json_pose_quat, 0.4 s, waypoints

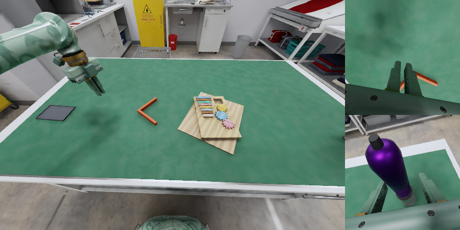R 452 -773 141, 0 -76 -65, -100 -1 1, 62. L 606 308 145, -6 -14 -99, 91 -41 0, 9. Base. Head 0 50. Camera 216 0 452, 65 0 -76, 0 -100 0
{"right": {"position": [0.452, -0.773, 0.141], "rotation": [0.298, 0.645, -0.639, 0.296], "gripper": 0.062}, "left": {"position": [0.606, 0.308, 0.145], "rotation": [0.044, 0.837, 0.542, -0.065], "gripper": 0.009}, "base": [0.000, 0.000, 0.000], "head": [0.001, 0.867]}

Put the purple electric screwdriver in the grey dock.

{"right": {"position": [0.453, -0.732, 0.152], "rotation": [0.294, 0.643, -0.642, 0.298]}, "left": {"rotation": [0.044, 0.837, 0.542, -0.062]}, "base": [0.000, 0.000, 0.001]}
